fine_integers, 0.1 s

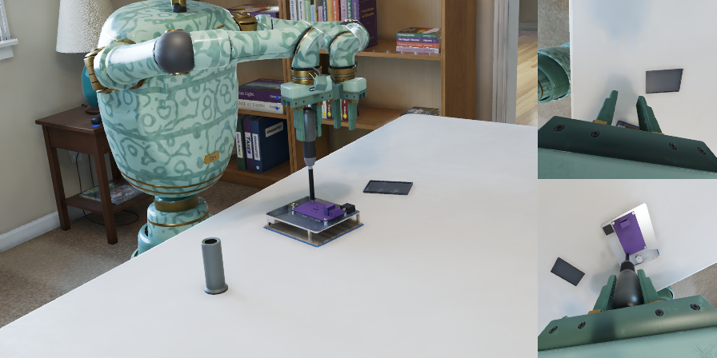R 521 -57 975, -1 0 -100, -34 -94 0, 35. L 459 189 922, 0 0 -100, 100 0 0, 34. Base. Camera 1508 -1424 1476, -59 73 -34, 79 61 -8
52123,-5703,97469,30915,-5447,-209,3519,45911,18933,92159,-22195,-22210,38,3373,0,0,0

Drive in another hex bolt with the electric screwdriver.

52156,-5714,96984,30949,-5452,-217,2556,45965,18913,92138,-22187,-22199,40,3373,0,-3,2
